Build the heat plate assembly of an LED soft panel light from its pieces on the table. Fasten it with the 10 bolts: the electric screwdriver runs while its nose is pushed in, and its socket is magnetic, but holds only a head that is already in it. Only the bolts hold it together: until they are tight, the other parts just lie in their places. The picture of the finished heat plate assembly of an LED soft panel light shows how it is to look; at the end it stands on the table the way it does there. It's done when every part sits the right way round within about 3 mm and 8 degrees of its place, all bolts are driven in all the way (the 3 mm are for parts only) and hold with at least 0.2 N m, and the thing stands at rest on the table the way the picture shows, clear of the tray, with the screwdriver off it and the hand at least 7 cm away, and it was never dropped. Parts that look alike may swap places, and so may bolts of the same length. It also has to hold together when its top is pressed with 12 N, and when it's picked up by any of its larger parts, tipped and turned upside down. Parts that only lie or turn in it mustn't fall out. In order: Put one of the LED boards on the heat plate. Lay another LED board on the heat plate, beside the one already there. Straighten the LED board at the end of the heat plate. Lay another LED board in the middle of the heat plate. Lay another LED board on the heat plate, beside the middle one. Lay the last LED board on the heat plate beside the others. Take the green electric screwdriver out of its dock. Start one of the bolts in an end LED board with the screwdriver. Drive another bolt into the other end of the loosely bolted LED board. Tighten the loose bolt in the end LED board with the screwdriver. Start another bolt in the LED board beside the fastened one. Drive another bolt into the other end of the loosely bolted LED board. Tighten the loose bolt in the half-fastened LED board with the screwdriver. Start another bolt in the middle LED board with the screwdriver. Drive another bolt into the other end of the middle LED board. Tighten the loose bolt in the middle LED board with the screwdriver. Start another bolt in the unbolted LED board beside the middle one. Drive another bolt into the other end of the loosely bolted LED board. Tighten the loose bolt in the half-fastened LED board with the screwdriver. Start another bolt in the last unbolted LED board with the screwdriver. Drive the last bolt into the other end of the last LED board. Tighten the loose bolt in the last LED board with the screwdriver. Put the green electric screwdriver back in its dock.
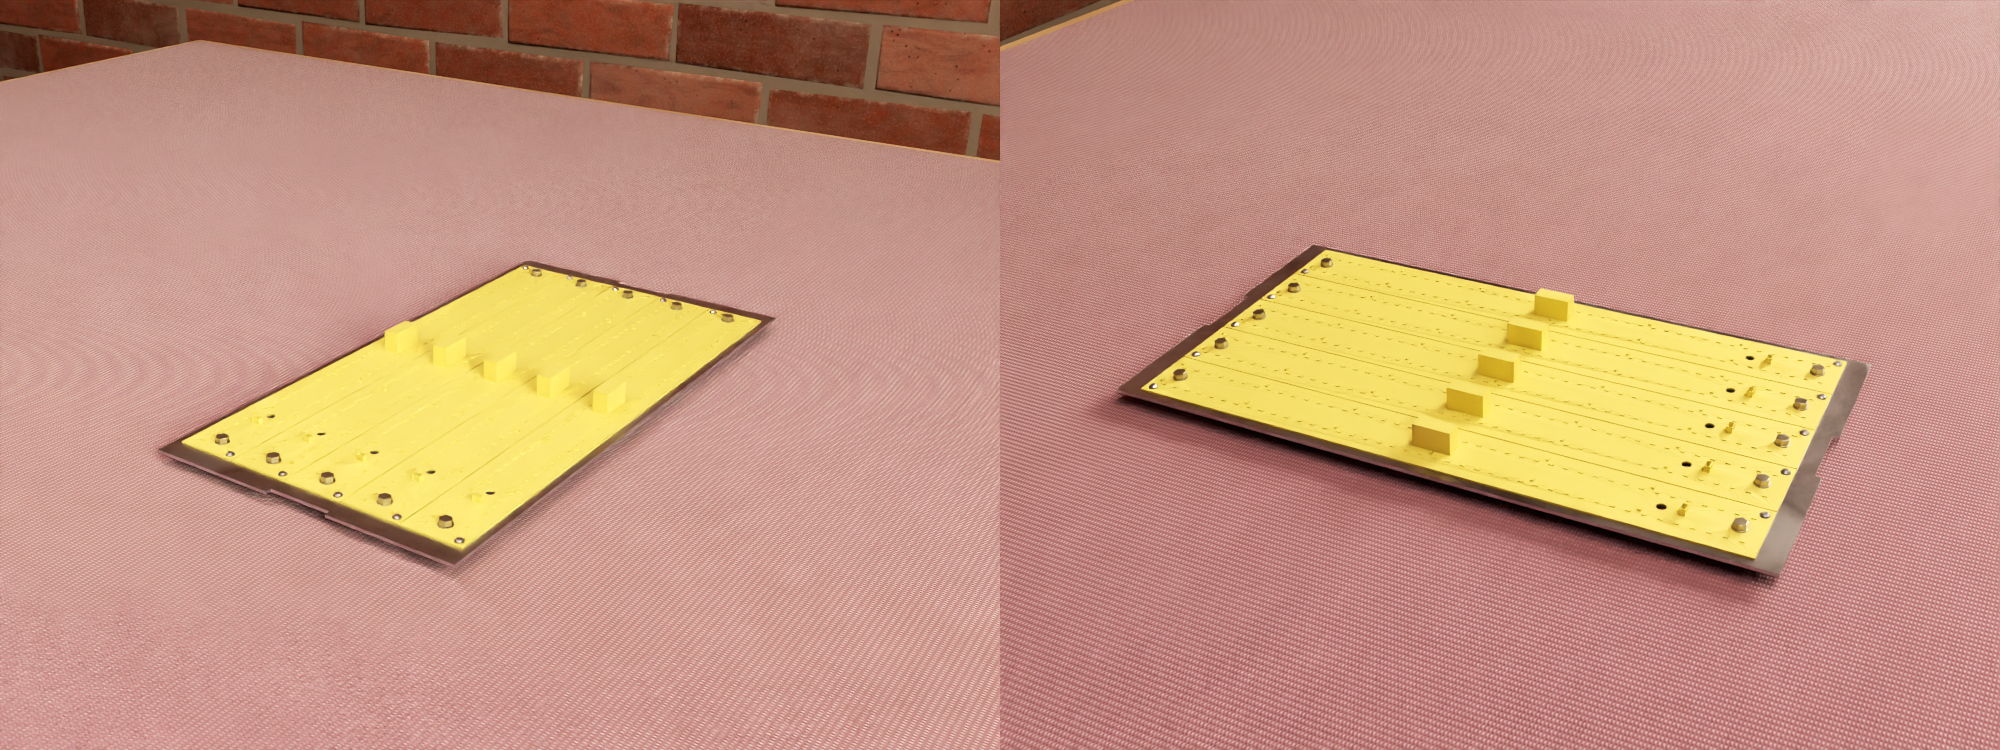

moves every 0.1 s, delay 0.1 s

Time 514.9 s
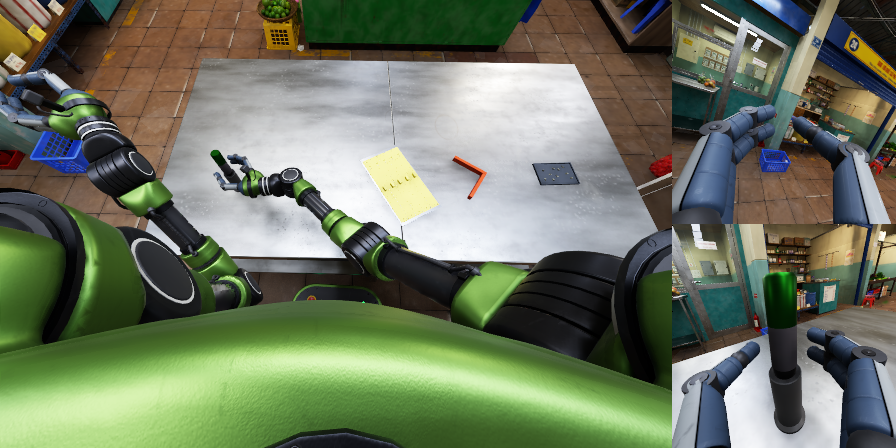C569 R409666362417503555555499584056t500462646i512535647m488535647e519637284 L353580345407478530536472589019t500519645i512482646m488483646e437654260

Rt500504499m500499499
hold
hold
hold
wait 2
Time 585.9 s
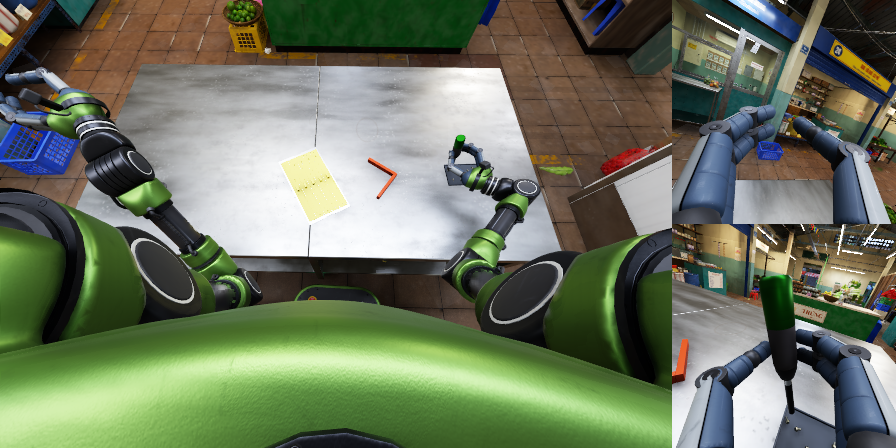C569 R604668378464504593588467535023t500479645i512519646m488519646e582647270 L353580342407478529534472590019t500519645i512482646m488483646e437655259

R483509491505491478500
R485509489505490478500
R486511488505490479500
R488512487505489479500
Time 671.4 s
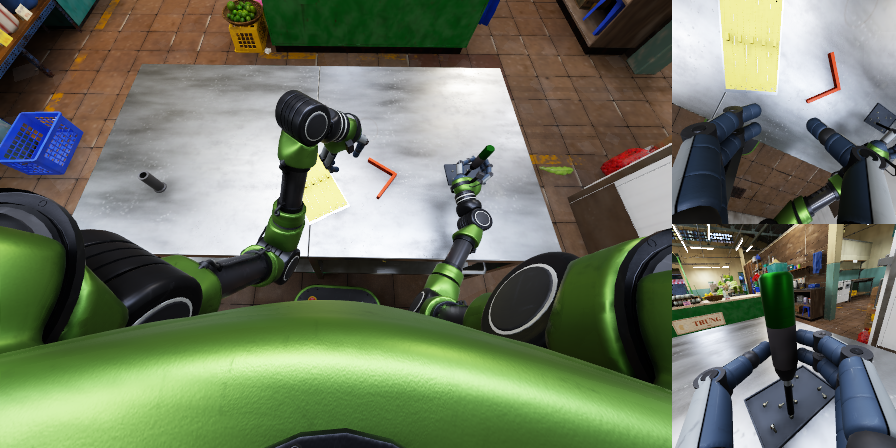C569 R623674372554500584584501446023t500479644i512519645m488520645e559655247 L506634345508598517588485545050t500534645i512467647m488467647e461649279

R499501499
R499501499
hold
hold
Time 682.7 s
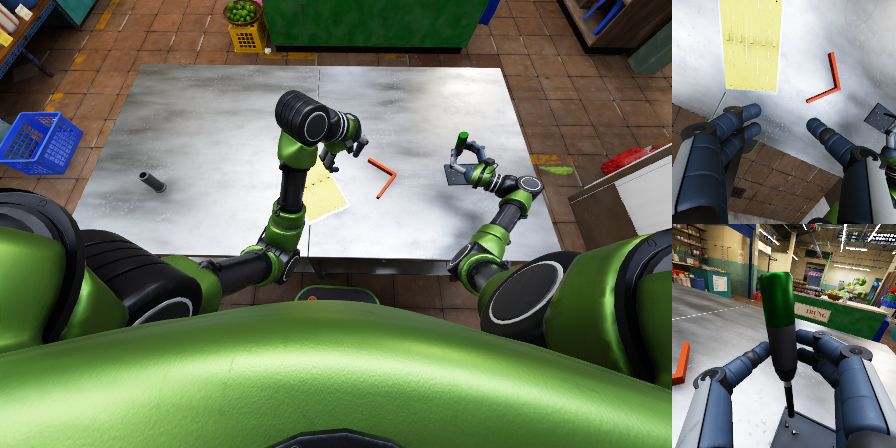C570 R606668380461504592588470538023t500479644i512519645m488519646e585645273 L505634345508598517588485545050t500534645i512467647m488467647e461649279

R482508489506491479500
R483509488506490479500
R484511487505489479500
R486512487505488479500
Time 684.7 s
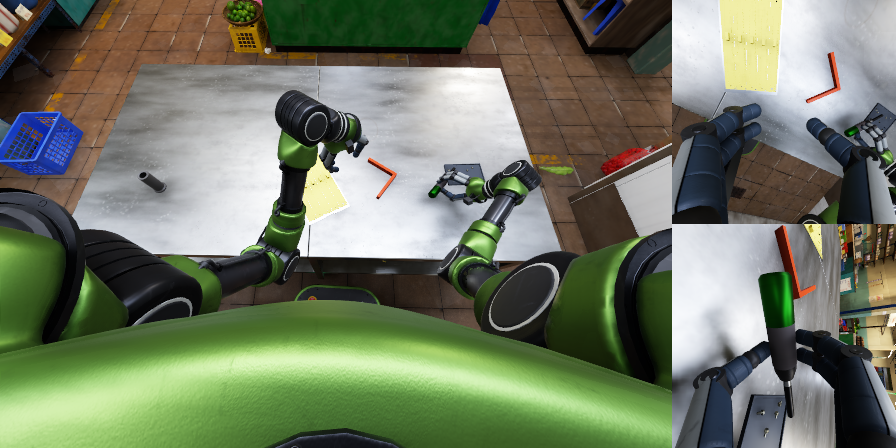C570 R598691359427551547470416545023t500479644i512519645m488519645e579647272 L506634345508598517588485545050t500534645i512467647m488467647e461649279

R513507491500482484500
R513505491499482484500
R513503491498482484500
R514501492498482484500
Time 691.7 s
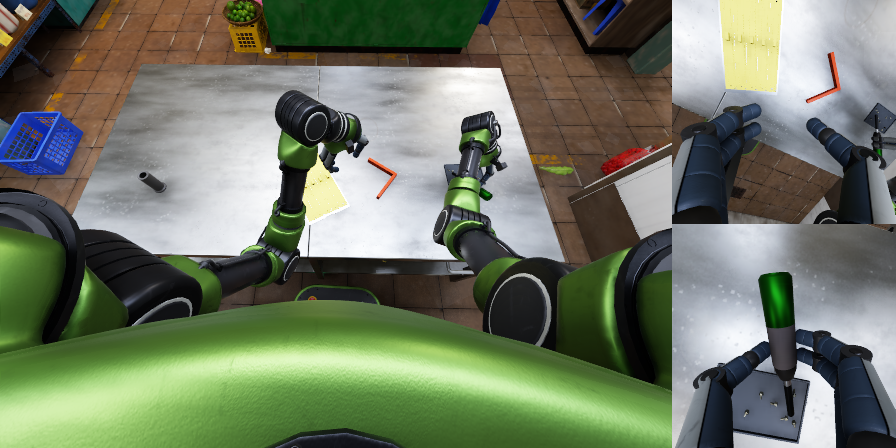C570 R625689357507588454406491468023t500479644i512519645m488519646e575636295 L506634345508598517588485545050t500534645i512467647m488467647e461649279

R491503514
R491501512
R492498509
R493498507
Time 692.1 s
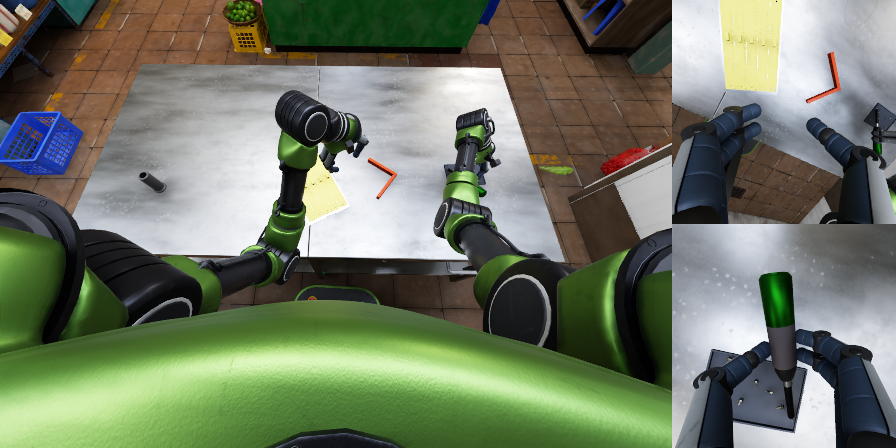C570 R622691362507589454406491467023t500479644i512519645m488519646e575634299 L506634345508598517588485545050t500534645i512467647m488467647e461649279

R495497505
R496497504
R497498503
R498498503
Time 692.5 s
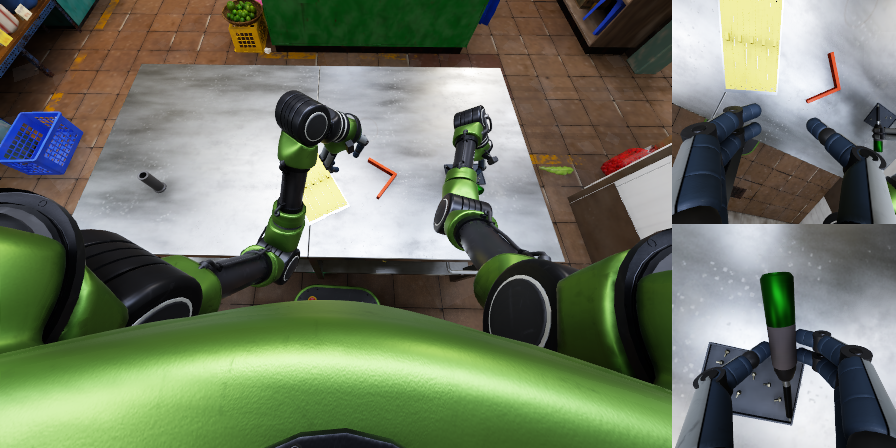C570 R621691364507589454406491467023t500479644i512519645m488519646e574632301 L506634345508598517588485545050t500534645i512467647m488467647e461649279

R498498501
hold
hold
hold
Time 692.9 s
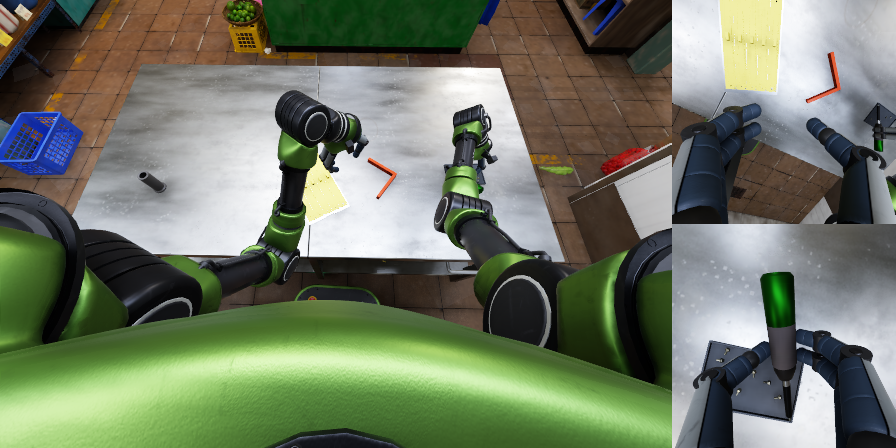C570 R621691365507589454406491468023t500479644i512519645m488519646e574631302 L506634345508598517588485545050t500534645i512467647m488467647e461649279

hold
hold
hold
hold
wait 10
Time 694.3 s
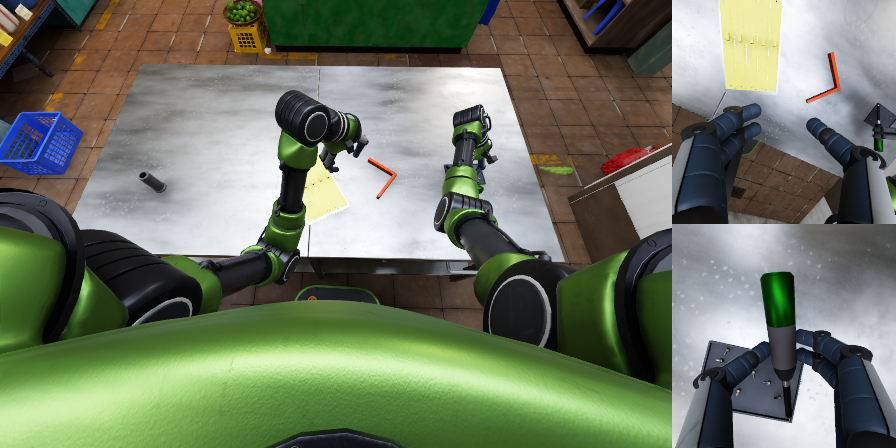C570 R621691365507589454406491468023t500479644i512519645m488519646e574631302 L506634345508598517588485545050t500534645i512467647m488467647e461649279

hold
hold
hold
hold
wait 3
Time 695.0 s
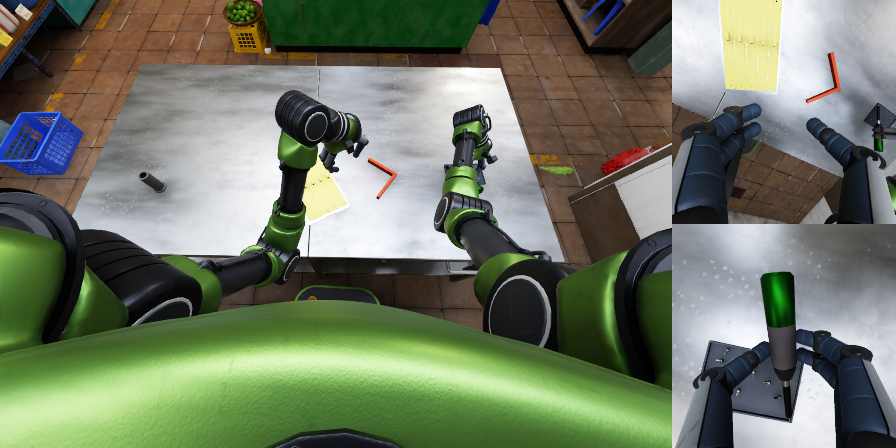C570 R621691365507589454406491468023t500479644i512519645m488519646e574631302 L506634345508598517588485545050t500534645i512467647m488467647e461649279

hold
hold
hold
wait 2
R499499500
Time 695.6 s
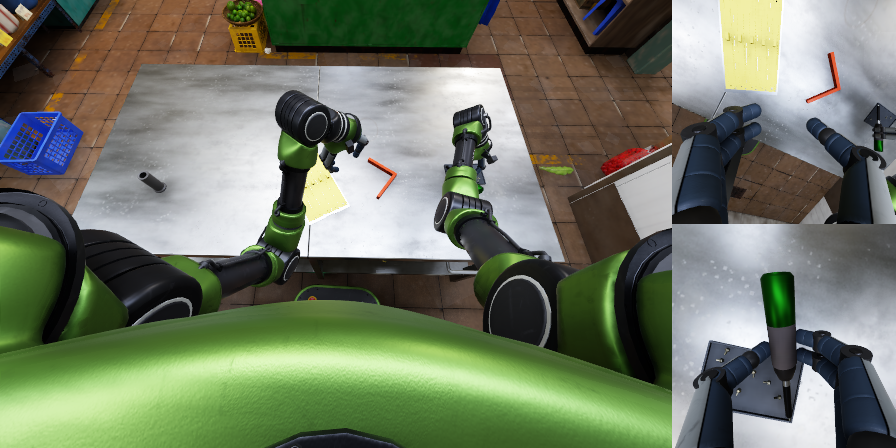C570 R621691365507589454406491468023t500479644i512519645m488519646e574631302 L506634345508598517588485545050t500534645i512467647m488467647e461649279

R499499500500499500500
R499500500500498500500
R498500501
R497500501
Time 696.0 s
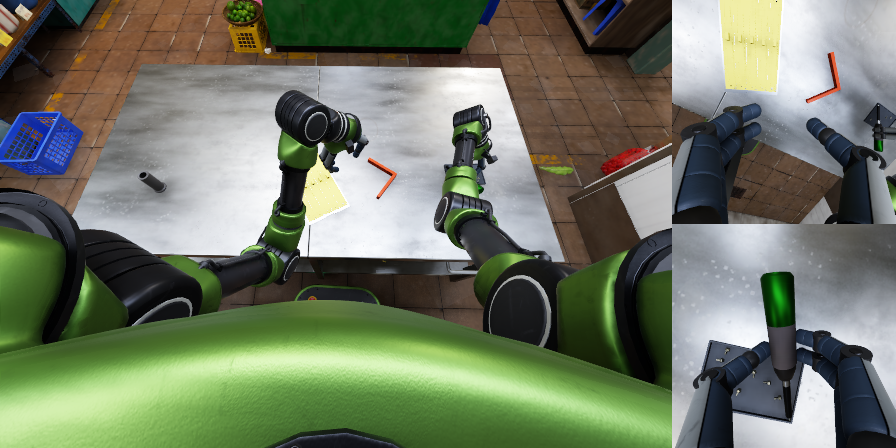C570 R621691365507589454406491467023t500479644i512519645m488519646e574631302 L506634345508598517588485545050t500534645i512467647m488467647e461649279

R497501502501499500500
R497502502502499501500m500486495
R497503502503499501500
R497503501504499502500
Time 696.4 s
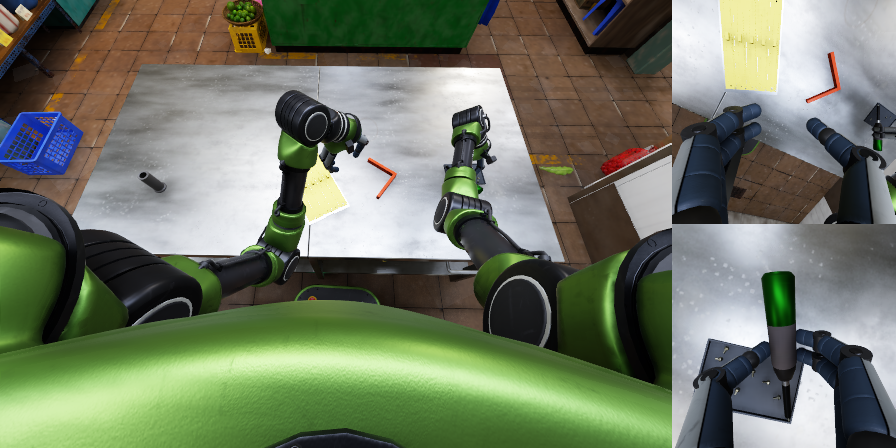C569 R621692365507589455406491466023t500479644i512519645m488519646e574632302 L506634345508598517588485545050t500534645i512467647m488467647e461649279

R498503500505500502500
R498502500505500502500
R499502500505500502500
R498502500504499502500
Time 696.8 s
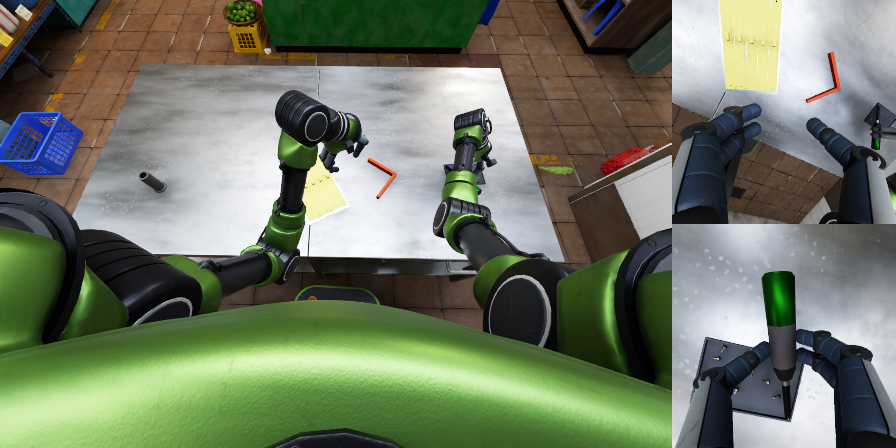C569 R621693365506591459406491466023t500479644i512519646m488519646e574633300 L506634345508598517588485545050t500534645i512467647m488467647e461649279

R499503500504499502500
R499502500505499502500
R499502500505499502500i500485494
R498502500504499502500
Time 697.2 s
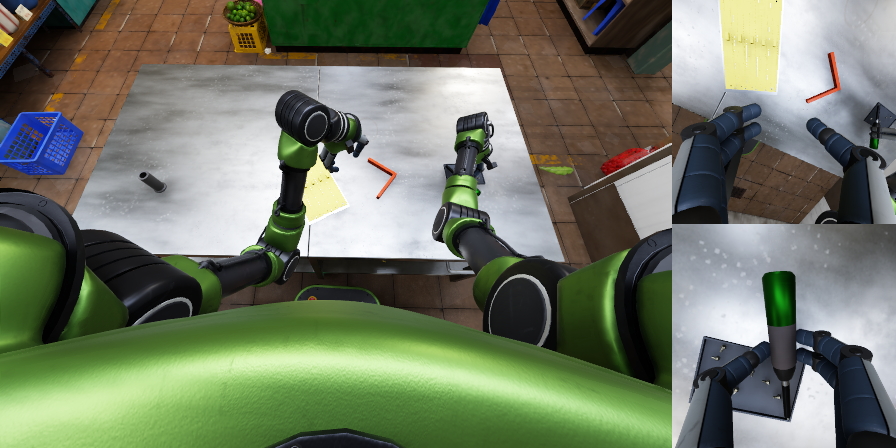C569 R621694365504593464407491465023t500479644i512519646m488519646e574635297 L506634345508598517588485545050t500534645i512467647m488467647e461649279

R498501500504500502500
R499499499502500501500
R500497498500500500500
R500495497498499499500
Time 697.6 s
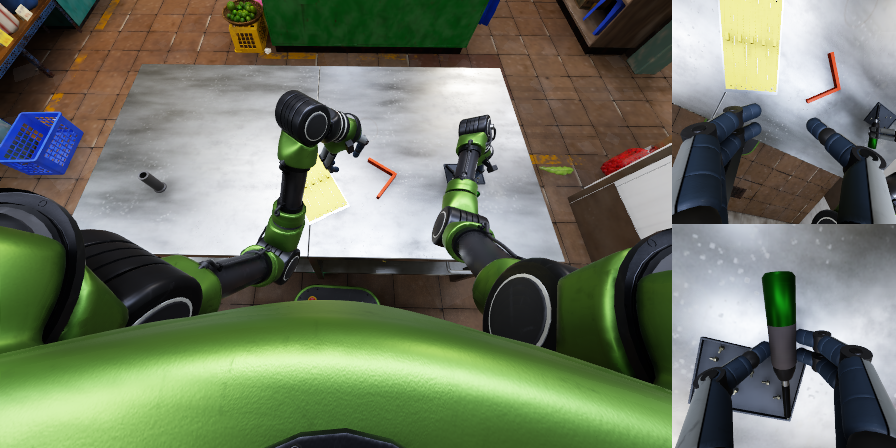C569 R621695364502594467407490465023t500479644i512519645m488519646e574637295 L506634345508598517588485545050t500534645i512467647m488467647e461649279

R499492496496500498500
R499489495495500498500
R500487493493501497500
R502485492492500497500
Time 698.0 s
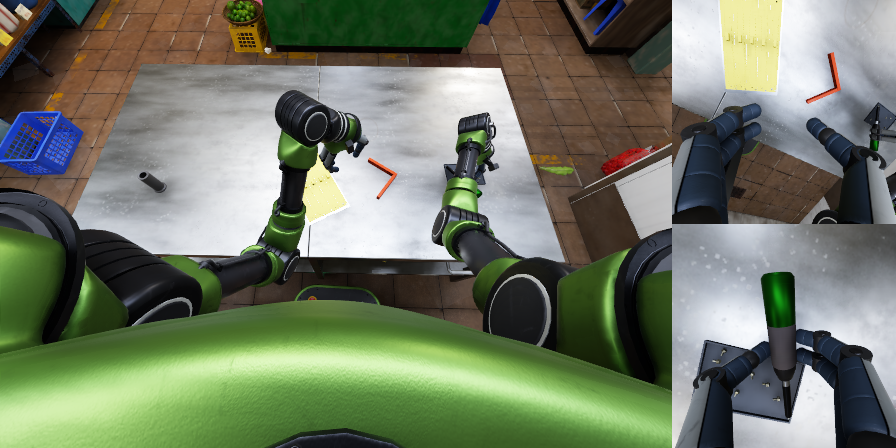C570 R621693363504593463407490466023t500479644i512519645m488519646e574637295 L506634345508598517588485545050t500534645i512467647m488467647e461649279

R502483492492500497500
R502485493494500498500
R501489493
R501494494
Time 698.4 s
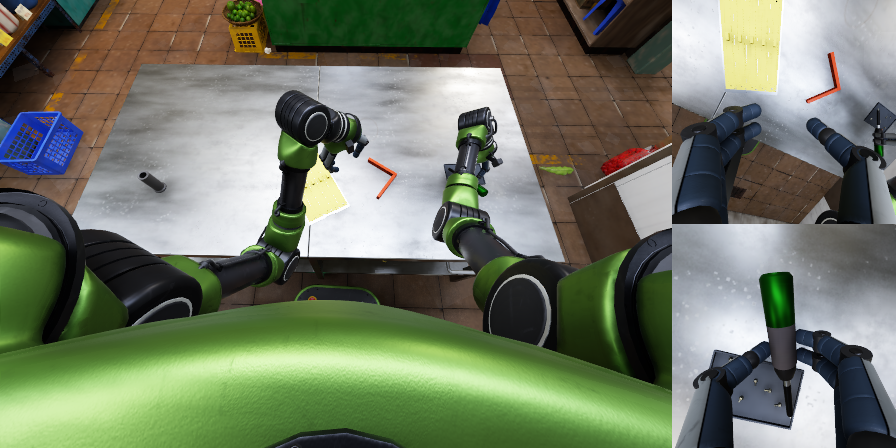C570 R622688360507589455406490467023t500479644i512519645m488519646e574635297 L506634345508598517588485545050t500534645i512467647m488467647e461649279

R500496496
hold
R499498499
hold
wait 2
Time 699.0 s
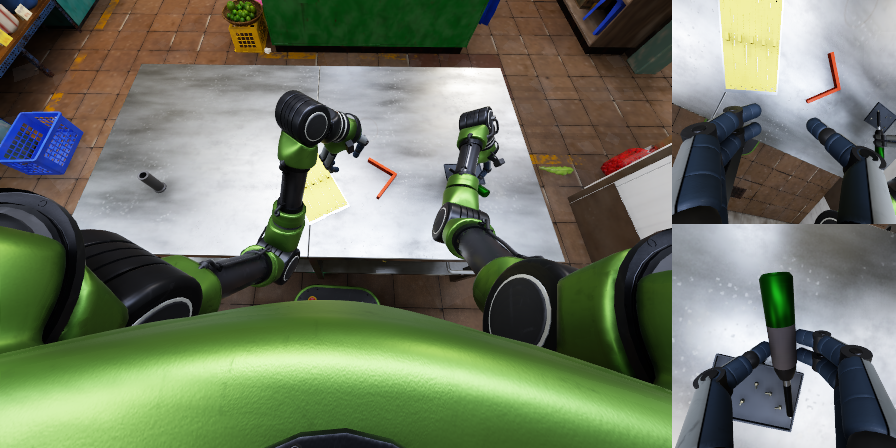C570 R622687359507589454406490467023t500479644i512519645m488519646e574636297 L506634345508598517588485545050t500534645i512467647m488467647e461649279

hold
hold
hold
hold
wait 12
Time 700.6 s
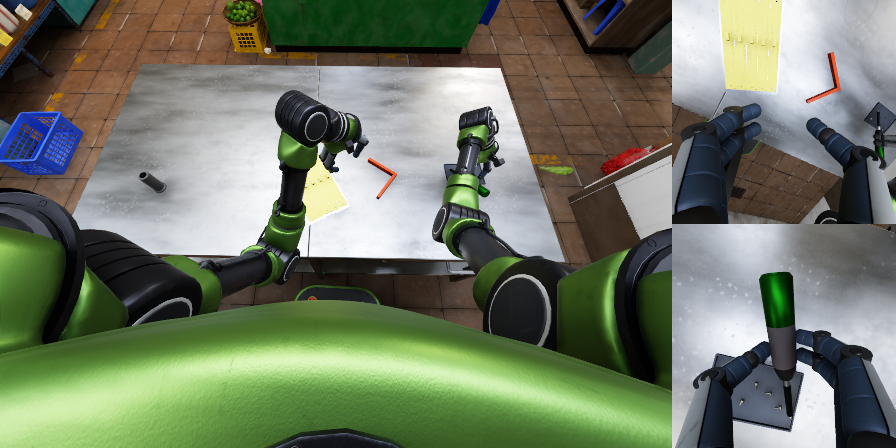C570 R623687359507589454406490467023t500479644i512519645m488519646e574636297 L506634345508598517588485545050t500534645i512467647m488467647e461649279

Ri500486495
hold
hold
hold
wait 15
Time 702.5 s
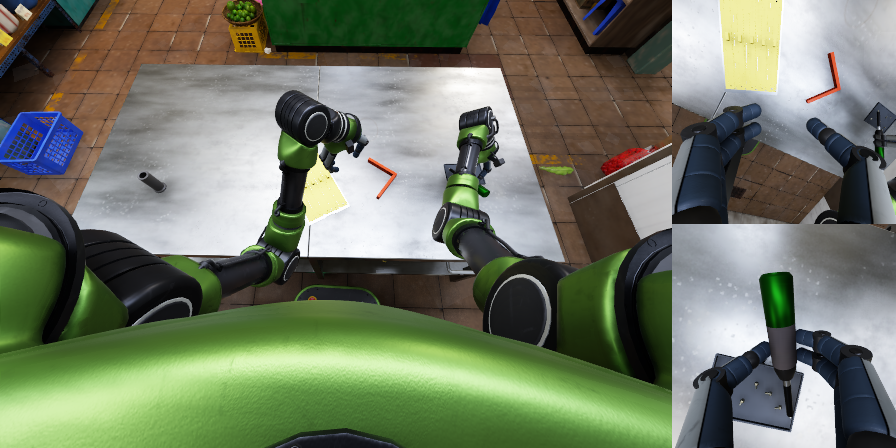C570 R623687359507589454406490467023t500479644i512519645m488519646e574636297 L506634345508598517588485545050t500534645i512467647m488467647e461649279

hold
hold
hold
hold
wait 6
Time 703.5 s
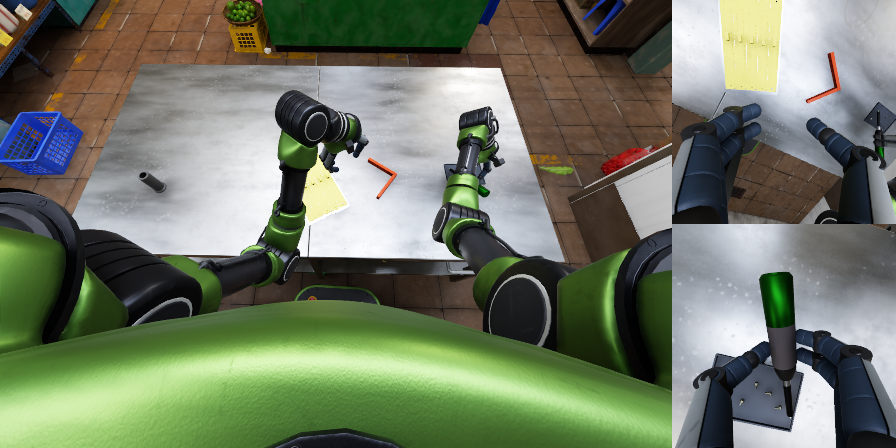C570 R623687359507589454406490467023t500479644i512519645m488519646e574636297 L506634345508598517588485545050t500534645i512467647m488467647e461649279

hold
hold
hold
hold
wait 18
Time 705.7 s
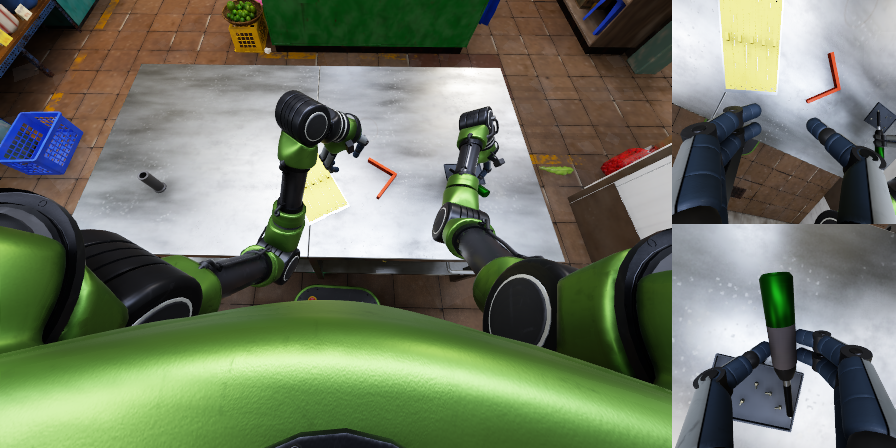C570 R623687359507589454406490467023t500479644i512519645m488519646e574636297 L506634345508598517588485545050t500534645i512467647m488467647e461649279

hold
hold
hold
hold
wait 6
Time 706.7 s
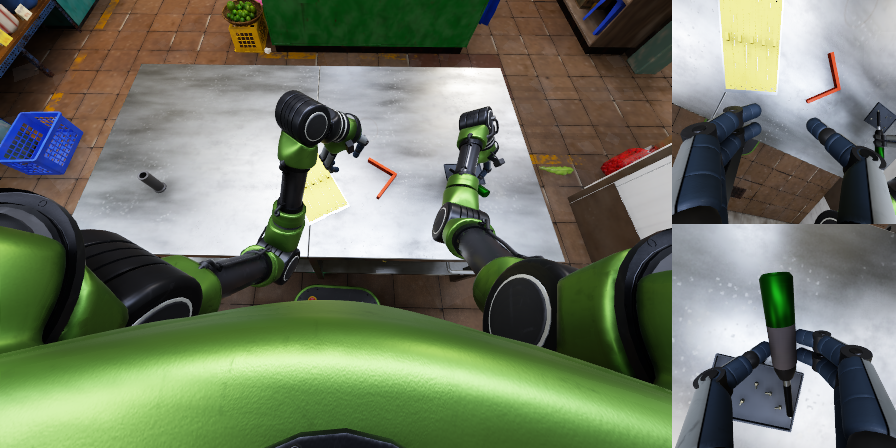C570 R623687359507589454406490467023t500479644i512519645m488519646e574636297 L506634345508598517588485545050t500534645i512467647m488467647e461649279

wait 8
R498493499 L496499505500499500500
R495486498502501501500 L491499514500496500500
R489485497505501504500 L485499527500493500500
R480492497510503509500 L479499538499490499500
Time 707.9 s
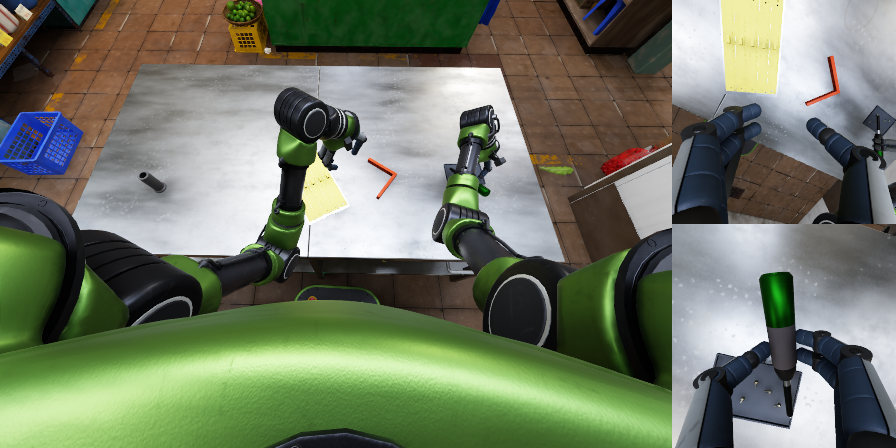C570 R622685359506589455406490467023t500479644i512519645m488519646e574636296 L504634348508598517587485547050t500534645i512467647m488467647e461648280

R473499496513504513500 L474498548499489499500
R467504496515505516500 L472498554499487499500
R463505497514506517500 L472499557500487500500
R461506499514507518500 L473500557500486500500
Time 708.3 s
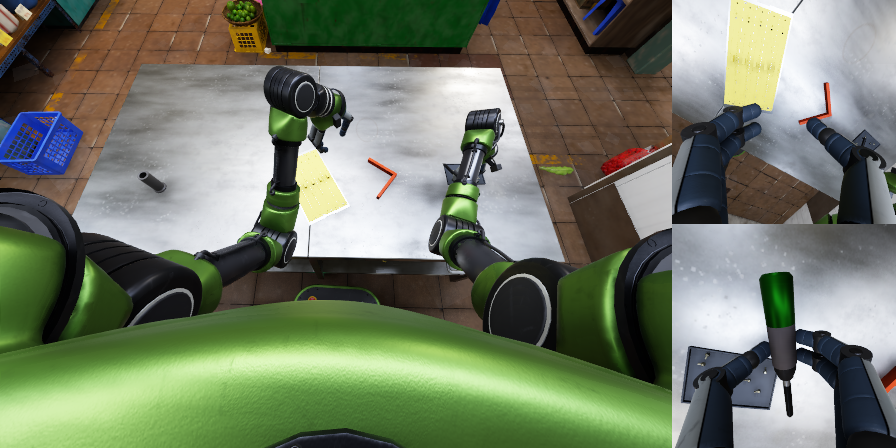C570 R614685358493594467407482469023t500479644i512519645m488519646e573640290 L497633361507598516581485557050t500534645i512467647m488467647e460645288

R459506500513508518500 L473500556500486499500
R457506501512509519500 L472499555500486499500
R456505501511509519500 L471498554500486499500
R455505501510510520500 L471498553500487500500
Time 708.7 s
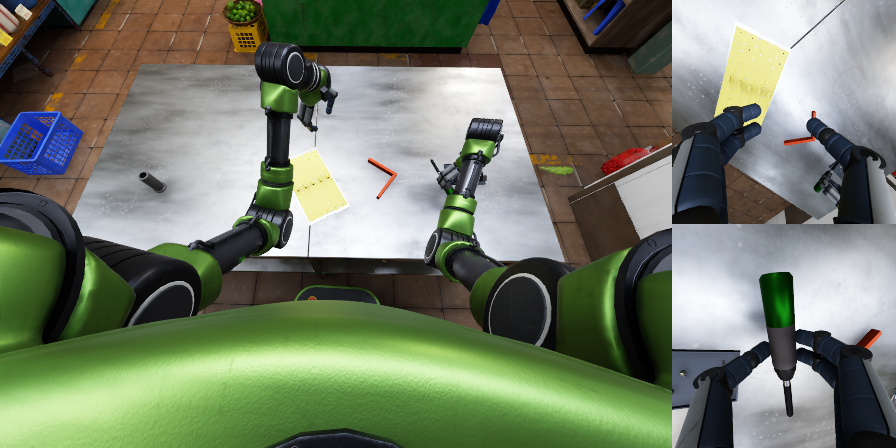C570 R598688359468594486410466474023t500479644i512519645m488519646e571645283 L487634383504599516569486571050t500534645i512467647m488467647e458640298

R453505501509510520500 L474498549500488500500
R451504503507511521500 L478498544500489500500
R451502504506511521500 L482499537500491500500
R451500505505512521500 L486499530500493500500
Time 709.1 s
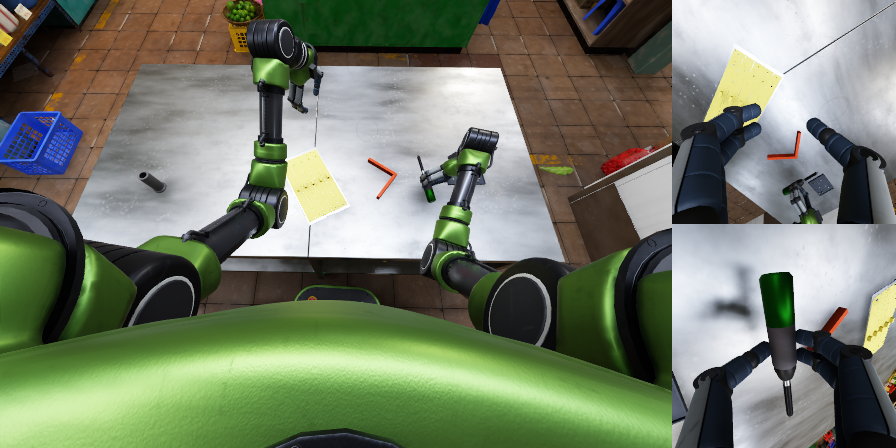C570 R584690360449586498416450479023t500479644i512519645m488519646e568648277 L479633399503599515560486579050t500534645i512467647m488467647e455633308

R452499505504512521500 L490499520501495500500
R451498503503512521500
R452497503502512521500
R452496503501512521500 L499499499
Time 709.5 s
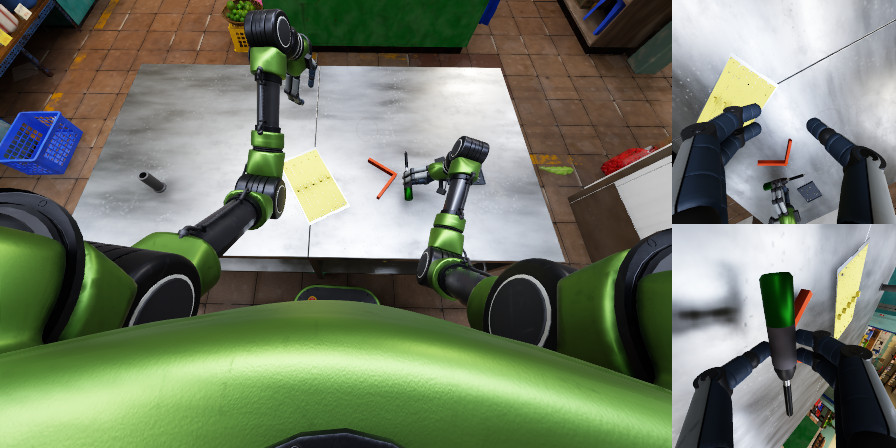C570 R565689362429569512430430488023t500479644i512519645m488519646e566650272 L475633407502599515554486583050t500534645i512467647m488467647e455629313

R452495504500512521500
R451494504498512521500
R451492505497512521500
R451489506496512520500
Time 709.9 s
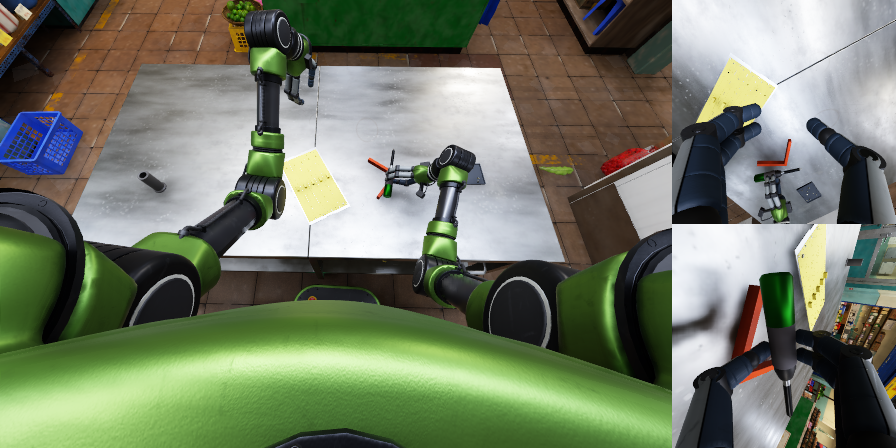C570 R548688364416550523448415497023t500479644i512519645m488519646e563651268 L475633407502599516554486583050t500534645i512467647m488467647e455629313

R453488507495512520500
R455488509495512520500
R457488509494512520500
R459487510493512520500
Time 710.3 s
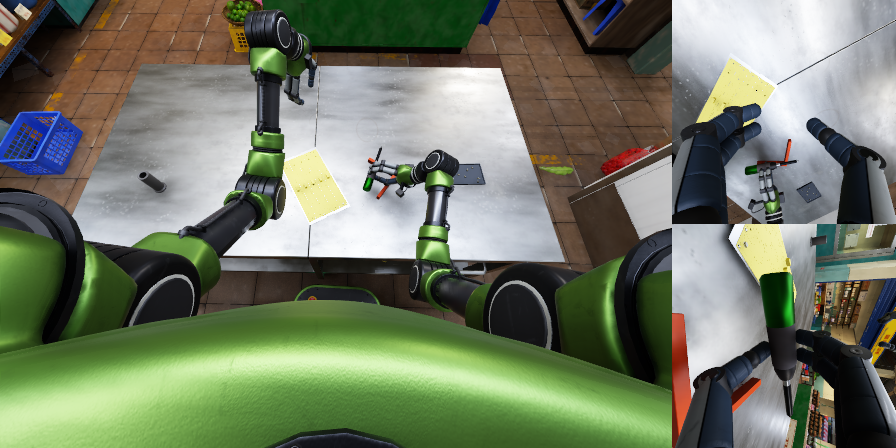C570 R532683367411531533470405509023t500479644i512519645m488519646e561652265 L475633407502599516554486583050t500534645i512467647m488467647e455629313

R460486510492511520500
R461487510491511520500
R462487510490510519500
R463487510489510519500
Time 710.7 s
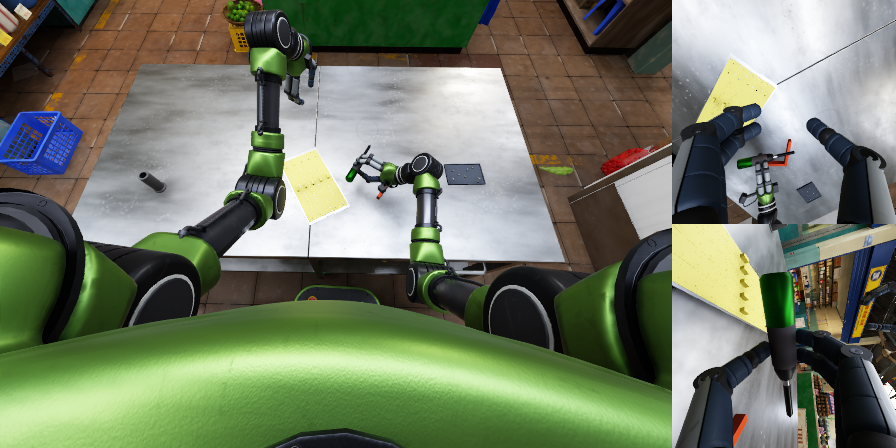C570 R518679371411514543494402521023t500479644i512519645m488519646e558653265 L475633407502599516554486583050t500534645i512467647m488467647e455629313

R465487511489510519500
R467487512488510519500
R469487513488509518500
R469485513487508518500
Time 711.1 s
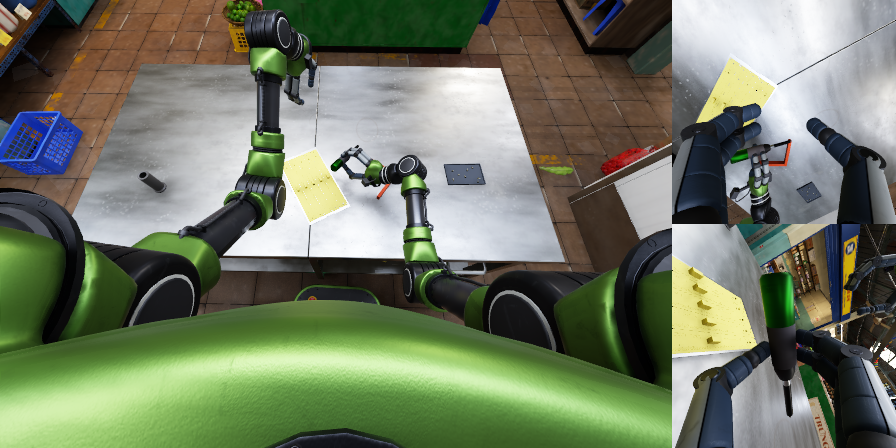C570 R506674375415501552519408533023t500479644i512519645m488519646e556652265 L475633407502599516554486583050t500534645i512467647m488467647e455629313

R470486514487508517500
R472486514486508517500m500485494
R475487514486507517500
R478487514486507517500
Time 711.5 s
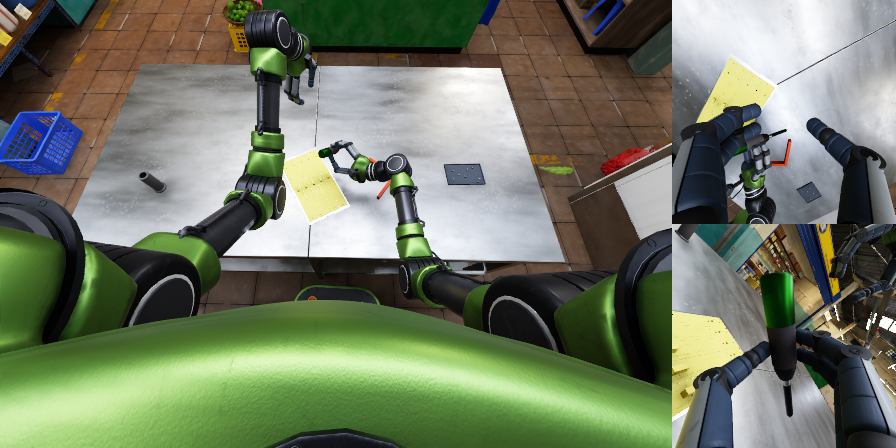C570 R497670381421493561541420544023t500479644i512519645m488519646e554652268 L475633407502599516554486583050t500534645i512467647m488467647e455629313

R479488516485507517500
R480489517485506517500 L500499499
R481492518484506517500
R481494517484505516500
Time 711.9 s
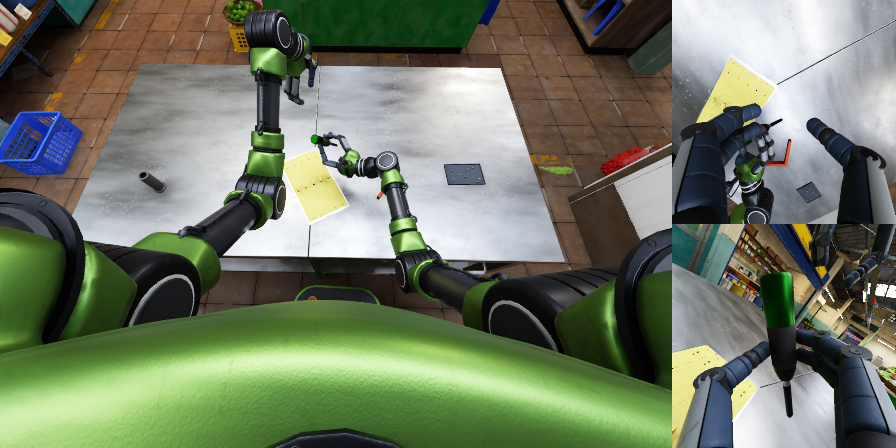C570 R490667386427490568557436552023t500479644i512519645m488519645e552650272 L475633407502599516554486583050t500534645i512467647m488467647e455629313

R482495517483505516500
R484496518483504516500
R485497519483504516500
R486497521483504516500
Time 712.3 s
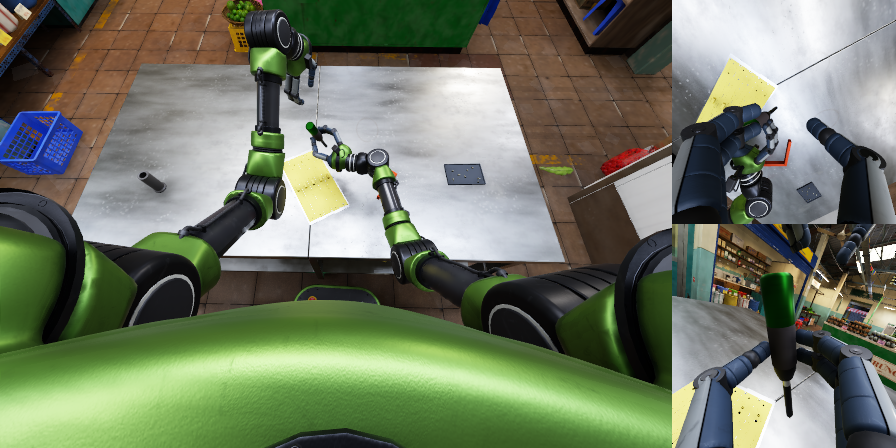C570 R484665393434491574572463559023t500479644i512519645m488519645e549648278 L475633407502599516554486583050t500534645i512467647m488467647e455629313

R486498521484503515500
R488499520484503514500
R490502517486502512500
R491506513488502510500
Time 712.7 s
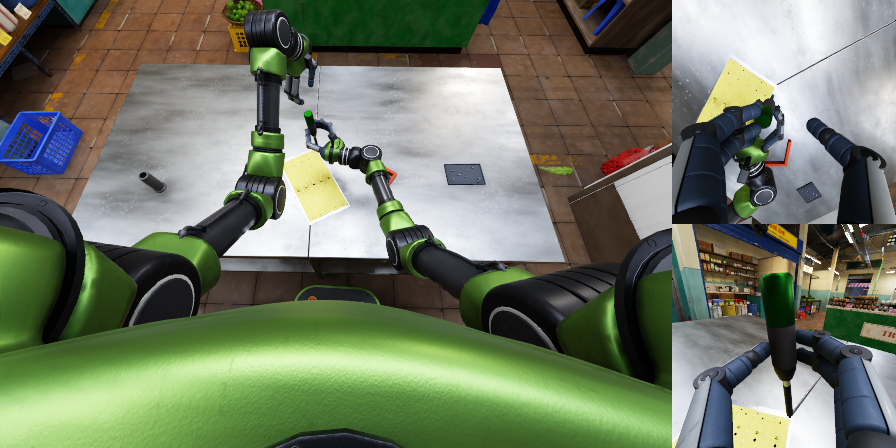C570 R479665401438495578578488561023t500479644i512519645m488519645e546644285 L475633407502599516554486583050t500534645i512467647m488467647e455629312

R494510509492501506500
R497514505496501503500
R500512502
hold
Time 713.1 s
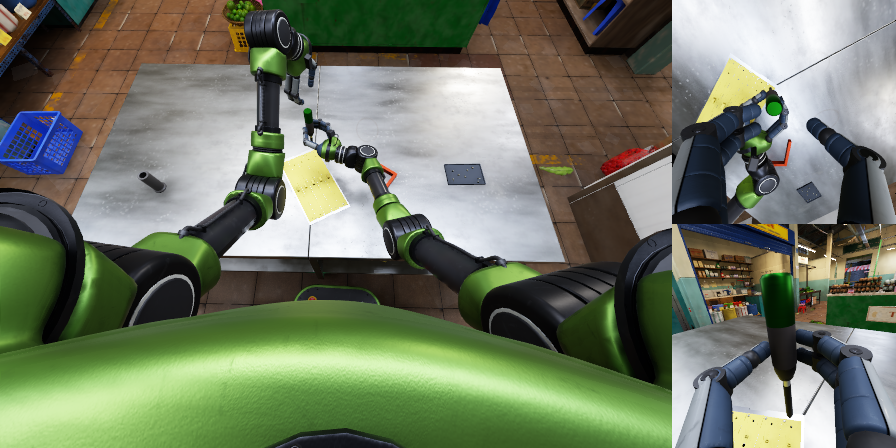C570 R477669404439497579580500561023t500479644i512519645m488519645e544640291 L475633407502599516554486583050t500534645i512467647m488467647e455629312

R501501499500500500500
hold
hold
hold
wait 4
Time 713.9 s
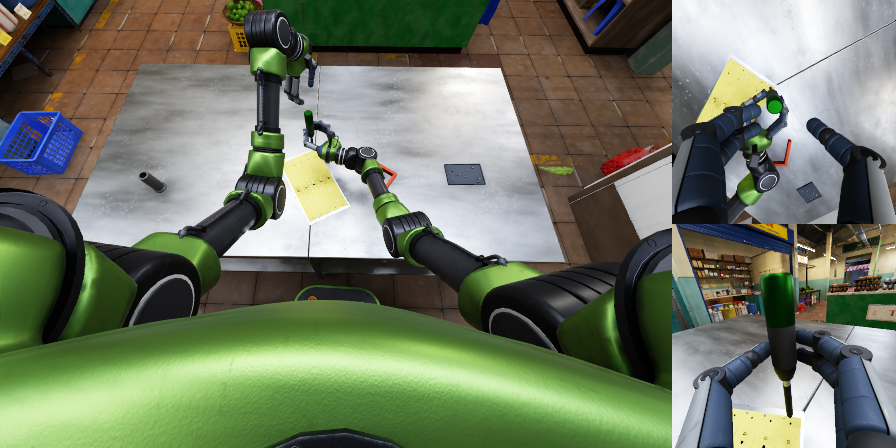C570 R477671404439498580580500561023t500479644i512519645m488519645e544639292 L475633407502599516554486583050t500534645i512467647m488467647e455629312

hold
hold
hold
hold
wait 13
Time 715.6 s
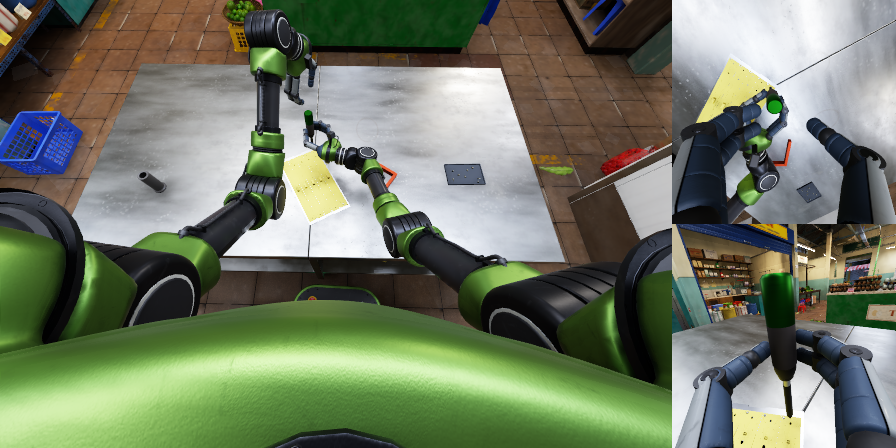C570 R477671404439498580580500561023t500479644i512519645m488519645e544639292 L475633407502599516554486583050t500534645i512467647m488467647e455629312

R500499498
R501500497
R502501496
R502502497
R501502498
R501503498
